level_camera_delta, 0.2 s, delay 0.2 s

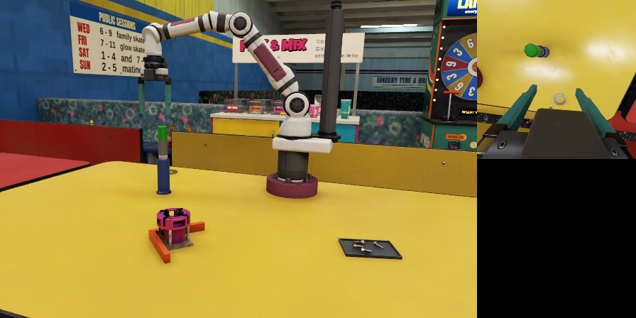R -277 84 1187, -1 100 0, -97 -1 25, 80. Camera 340, 0 20 98, 100 -2 0

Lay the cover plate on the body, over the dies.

R495564582501528499500
